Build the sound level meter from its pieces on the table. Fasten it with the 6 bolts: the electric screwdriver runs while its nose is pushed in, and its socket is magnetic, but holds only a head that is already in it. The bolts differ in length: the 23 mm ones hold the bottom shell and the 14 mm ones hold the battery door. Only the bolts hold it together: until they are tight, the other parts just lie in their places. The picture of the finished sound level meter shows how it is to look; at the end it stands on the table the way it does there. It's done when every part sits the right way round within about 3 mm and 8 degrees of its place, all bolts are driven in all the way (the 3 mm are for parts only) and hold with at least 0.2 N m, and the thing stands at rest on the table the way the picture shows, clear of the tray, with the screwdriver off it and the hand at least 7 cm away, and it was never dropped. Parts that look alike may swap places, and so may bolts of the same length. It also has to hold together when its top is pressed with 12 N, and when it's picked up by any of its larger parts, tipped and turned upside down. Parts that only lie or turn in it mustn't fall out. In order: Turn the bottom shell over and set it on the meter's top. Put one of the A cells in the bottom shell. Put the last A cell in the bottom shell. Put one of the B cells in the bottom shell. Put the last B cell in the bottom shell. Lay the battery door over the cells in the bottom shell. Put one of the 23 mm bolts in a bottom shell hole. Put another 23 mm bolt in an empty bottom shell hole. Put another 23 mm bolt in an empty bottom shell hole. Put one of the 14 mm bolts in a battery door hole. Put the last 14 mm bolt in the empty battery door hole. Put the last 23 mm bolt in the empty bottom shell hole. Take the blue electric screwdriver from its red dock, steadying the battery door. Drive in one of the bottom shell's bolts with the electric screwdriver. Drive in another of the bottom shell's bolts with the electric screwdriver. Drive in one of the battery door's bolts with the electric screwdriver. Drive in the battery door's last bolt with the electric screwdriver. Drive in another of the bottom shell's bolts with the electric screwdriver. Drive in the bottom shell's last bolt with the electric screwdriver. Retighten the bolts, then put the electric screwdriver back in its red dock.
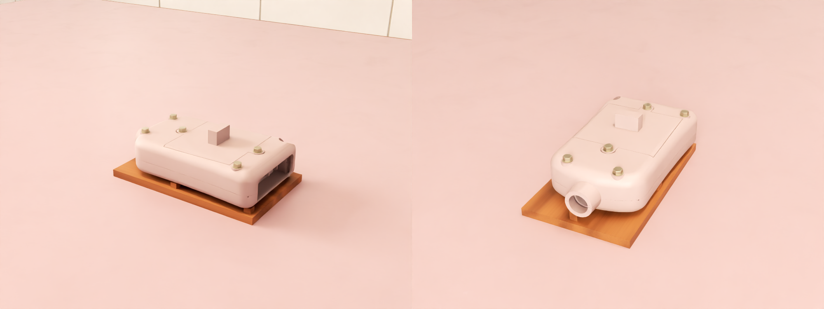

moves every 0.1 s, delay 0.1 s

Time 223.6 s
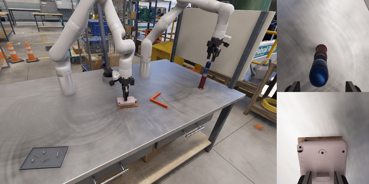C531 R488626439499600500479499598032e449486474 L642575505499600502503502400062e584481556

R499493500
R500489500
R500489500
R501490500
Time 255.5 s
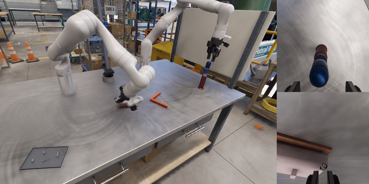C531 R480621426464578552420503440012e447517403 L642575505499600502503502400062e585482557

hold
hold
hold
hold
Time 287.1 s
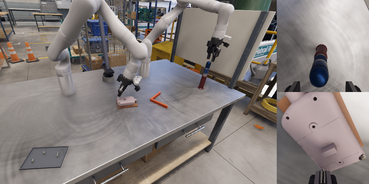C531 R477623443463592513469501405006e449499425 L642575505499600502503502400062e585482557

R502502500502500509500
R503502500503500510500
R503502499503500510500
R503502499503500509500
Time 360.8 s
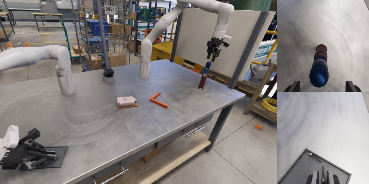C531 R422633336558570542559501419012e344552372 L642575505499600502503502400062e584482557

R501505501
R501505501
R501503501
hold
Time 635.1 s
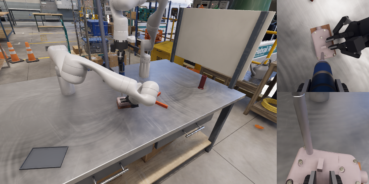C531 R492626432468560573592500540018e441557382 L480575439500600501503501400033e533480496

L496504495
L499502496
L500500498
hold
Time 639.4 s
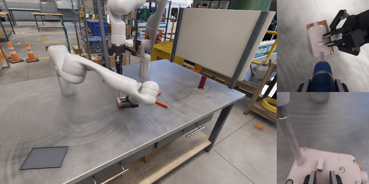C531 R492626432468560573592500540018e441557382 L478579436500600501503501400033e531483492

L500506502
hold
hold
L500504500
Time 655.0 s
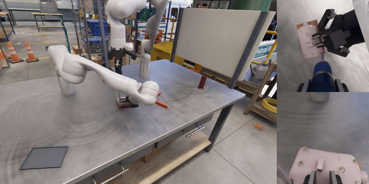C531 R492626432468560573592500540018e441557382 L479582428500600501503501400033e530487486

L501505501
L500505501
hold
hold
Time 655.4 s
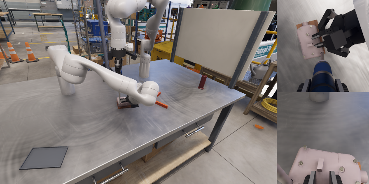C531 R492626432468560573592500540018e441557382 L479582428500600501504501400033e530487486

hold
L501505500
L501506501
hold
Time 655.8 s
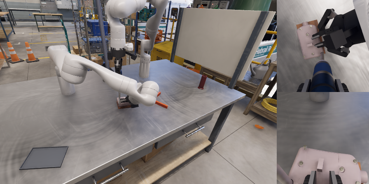C531 R492626432468560573592500540018e441557382 L479582428500600501503501400033e530487486

L501506501
hold
hold
hold
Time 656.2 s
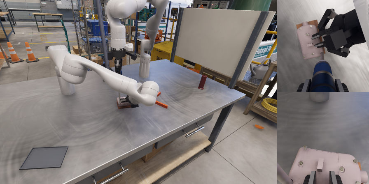C531 R492626432468560573592500540018e441557382 L479582428500600501504501400033e530487486

hold
hold
hold
hold
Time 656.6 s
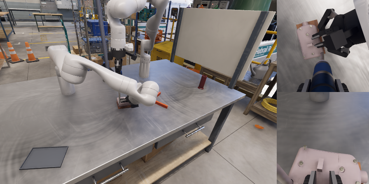C531 R492626432468560573592500540018e441557382 L479582428500600501504501400033e530487486

hold
hold
hold
hold
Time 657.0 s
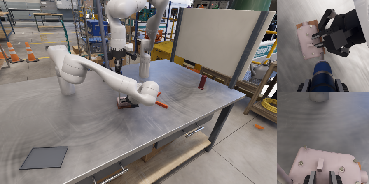C531 R492626432468560573592500540018e441557382 L479582428500600501504501400033e530487486

L500505501
hold
L500506501
hold
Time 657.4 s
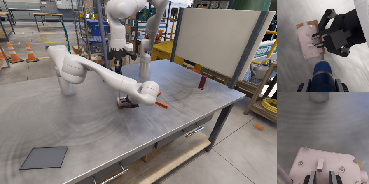C531 R492626432468560573592500540018e441557382 L479582428500600501504501400033e530487486

hold
hold
hold
hold
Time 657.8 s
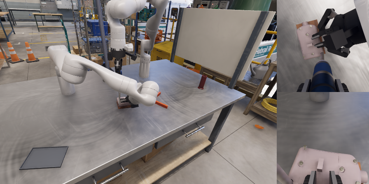C531 R492626432468560573592500540018e441557382 L479583428500600501504501400033e530487486

hold
hold
L500506501
hold
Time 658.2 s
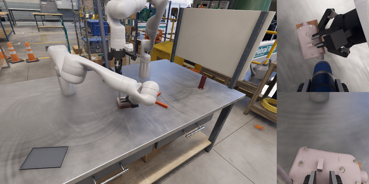C531 R492626432468560573592500540018e441557382 L479583428500600501504501400033e530487486

L500505501
hold
hold
hold
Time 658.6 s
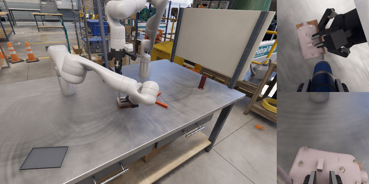C531 R492626432468560573592500540018e441557382 L478583428500600501504501400033e530487486

hold
hold
L501505501
hold
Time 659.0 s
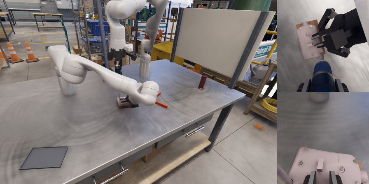C531 R492626432468560573592500540018e441557382 L478583428500600501504501400033e530487486

L500505501
L500505501
hold
hold
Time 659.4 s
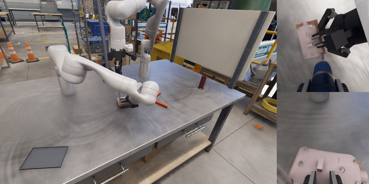C531 R492626432468560573592500540018e441557382 L478583428500600501504501400033e530487486

L500505500
hold
L501506501
hold
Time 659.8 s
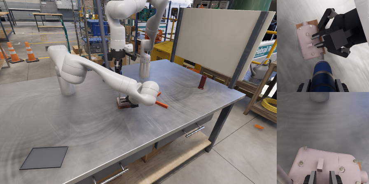C531 R492626432468560573592500540018e441557382 L478583428500600501504501400033e530487486

hold
hold
hold
L501506500
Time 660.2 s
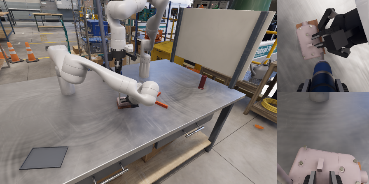C531 R492626432468560573592500540018e441557382 L479583428500600501504501400033e530487486

hold
L500506500
hold
hold
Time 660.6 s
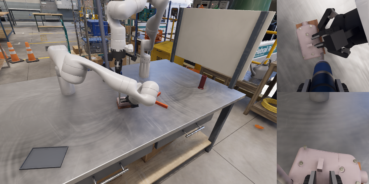C531 R492626432468560573592500540018e441557382 L479583428500600501504501400033e530488486

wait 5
L500504501
L500499500
L499494500
L499489500
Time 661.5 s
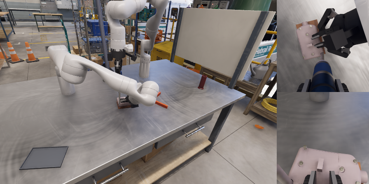C531 R492626432468560573592500540018e441557382 L479582428500600501504501400033e530487486

L499484501
L498484503
L498491508
L496492517
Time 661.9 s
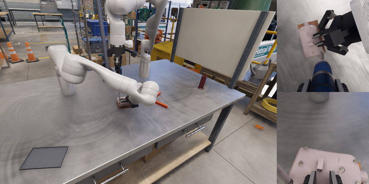C531 R492626432468560573592500540018e441557382 L478578428500600501503501400033e529486487

L495492523
L496496524e505489515
L498499521
L498499516
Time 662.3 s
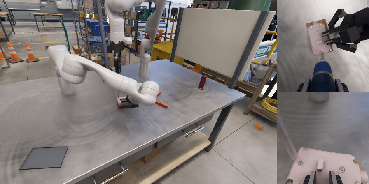C531 R492626432468560573592500540018e441557382 L477576437500600501503501400033e530482493

L498500512
L499502508
L499502505
L499500502
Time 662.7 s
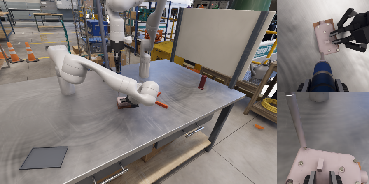C531 R492626432468560573592500540018e441557382 L476577443500600501503501400033e531479497

L500500501
hold
hold
hold
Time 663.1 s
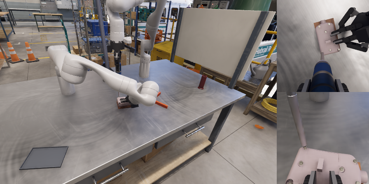C531 R492626432468560573592500540018e441557382 L476577443500600501503501400033e531479497

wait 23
L500500500
L500501500
L500503500
L500503500
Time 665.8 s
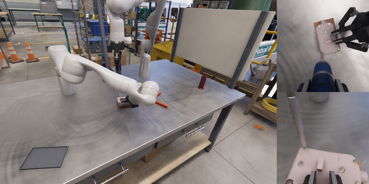C531 R492626432468560573592500540018e441557382 L476578443500600501503501400033e531480496

L500503501
L501502501
L501502500
L501503500
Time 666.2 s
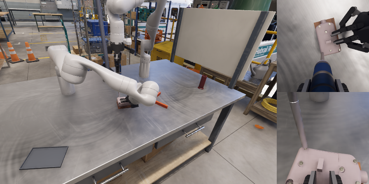C531 R492626432468560573592500540018e441557382 L476579443500600501503501400033e531480496

L500504501
L500505501
L500505500
L500505500
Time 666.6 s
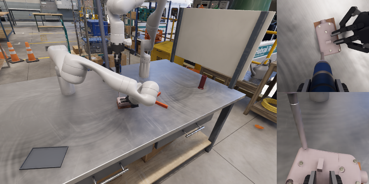C531 R492626432468560573592500540018e441557382 L476579443500600501504501400033e531480496

L501505500
hold
hold
L501505501
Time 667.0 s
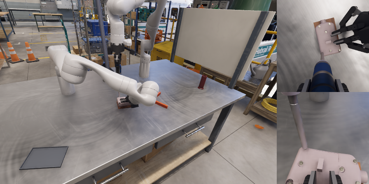C531 R492626432468560573592500540018e441557382 L476580443500600501503501400033e531480496

hold
hold
hold
L500505500
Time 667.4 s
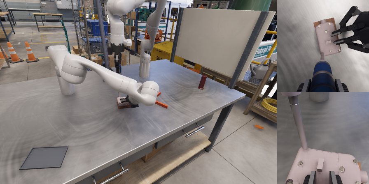C531 R492626432468560573592500540018e441557382 L476580443500600501504501400033e531480496

hold
hold
L501504501
hold
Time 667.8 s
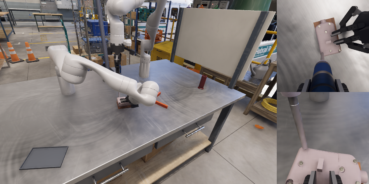C531 R492626432468560573592500540018e441557382 L476580443500600501504501400033e531480496

hold
R498510501 L501504501
hold
L501505501
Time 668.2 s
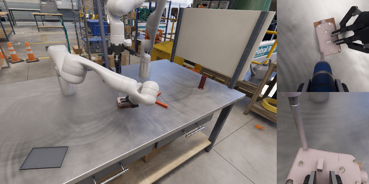C531 R492626432468560573592500540018e441557382 L476580443500600501504501400033e531480496

hold
hold
L500504500
hold
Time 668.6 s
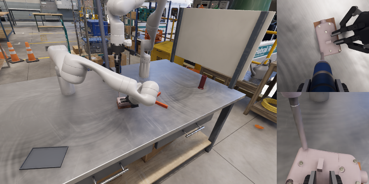C531 R492626432468560573592500540018e441557382 L476580443500600501504501400033e531480496

hold
hold
L501504501
hold
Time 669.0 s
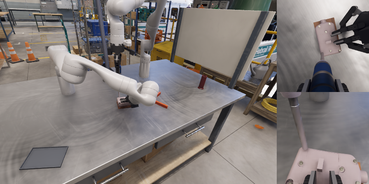C531 R492626432468560573592500540018e441557382 L476580443500600501504501400033e531480496

hold
L501504500
hold
hold
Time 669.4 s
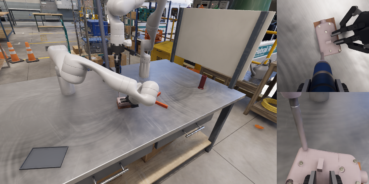C531 R492626432468560573592500540018e441557382 L476580443500600501504501400033e531480496

hold
hold
hold
L501504501
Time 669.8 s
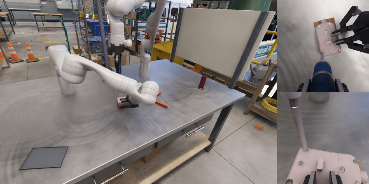C531 R492626432468560573592500540018e441557382 L476581443500600501504501400033e531480496

L501505501
hold
L500504501
L500504501
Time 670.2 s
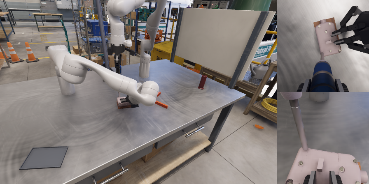C531 R492626432468560573592500540018e441557382 L476581443500600501504501400033e531480496

hold
hold
hold
L501505501
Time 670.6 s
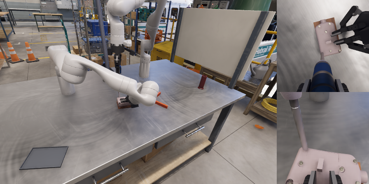C531 R492626432468560573592500540018e441557382 L476581443500600501504501400033e531480496

hold
hold
L500504500
hold
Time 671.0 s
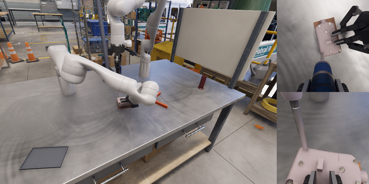C531 R492626432468560573592500540018e441557382 L476581443499600501504501400033e531480496

hold
hold
hold
hold
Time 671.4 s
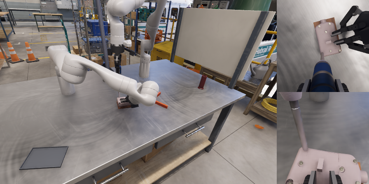C531 R492626432468560573592500540018e441557382 L476581443500600501504501400033e531480496

L500505501
hold
L501505500
hold
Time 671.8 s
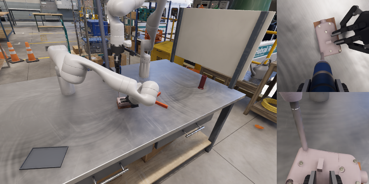C531 R492626432468560573592500540018e441557382 L476581443500600501504501400033e531480496

hold
L501504501
hold
hold
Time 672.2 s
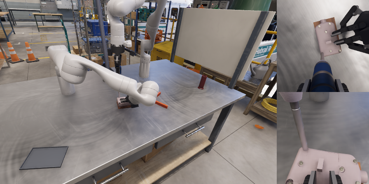C531 R492626432468560573592500540018e441557382 L476581443500600501504501400033e531480496

L500504501
hold
hold
hold
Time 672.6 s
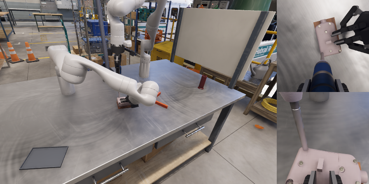C531 R492626432468560573592500540018e441557382 L476581443500600501504501400033e531480496

L501504501
hold
hold
hold
hold
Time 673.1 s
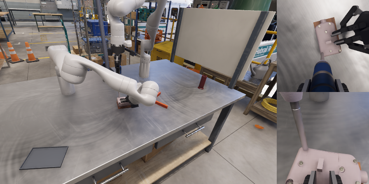C531 R492626432468560573592500540018e441557382 L476581443500600500504501400033e531480496

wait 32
L500503500
L500499499
L500495499
L500494500
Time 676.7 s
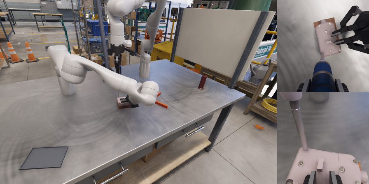C531 R492626432468560573592500540018e441557382 L476581443500600501504501400033e531480496

L501490501
L504487501
L512489502
L526490504
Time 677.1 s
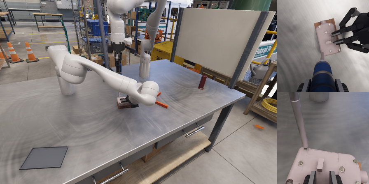C531 R492626432468560573592500540018e441557382 L477578443500600501503501400033e531479497

L536492506
L538497506
L534502505
L526505503
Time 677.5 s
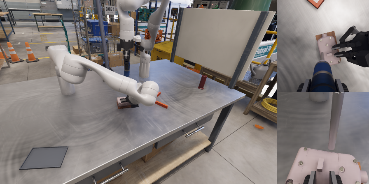C531 R492626432468560573592500540018e441557382 L492575446499600501503501400033e540475506

L518506502
L510507501
L505506500
L503503500
